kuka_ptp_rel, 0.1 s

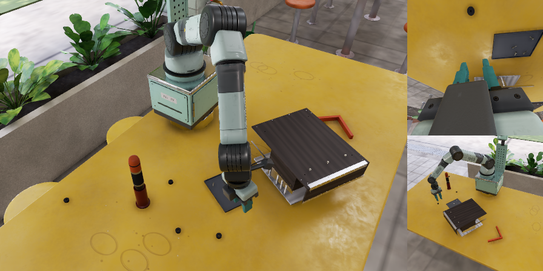R joints 32 56 -13 83 29 50 51, 450 -356 127, 8 18 -98, -93 36 -1, 32. Camera 673 -879 911, -42 60 -68, 82 57 0

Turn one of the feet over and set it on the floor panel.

PTP_REL {A1 3.55, A2 2.68, A3 1.45, A4 -2.86, A5 1.61, A6 2.22, A7 -1.75}
